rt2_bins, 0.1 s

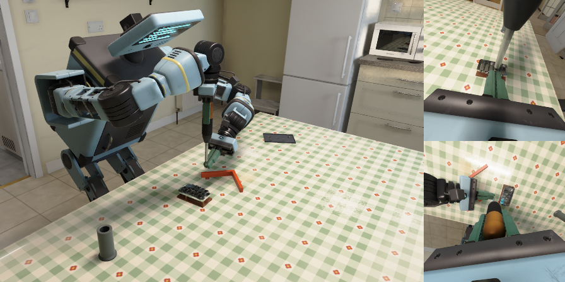R 493 -20 1036, 0 0 -100, 50 -87 0, 34. L 491 -7 859, 6 -88 -47, -100 -7 0, 2. Base. Camera 1109 -866 1429, -52 74 -41, 81 59 3

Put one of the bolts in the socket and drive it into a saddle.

0 128 128 128 128 128 128 255 128 128 129 128 128 128 255 128 128 128
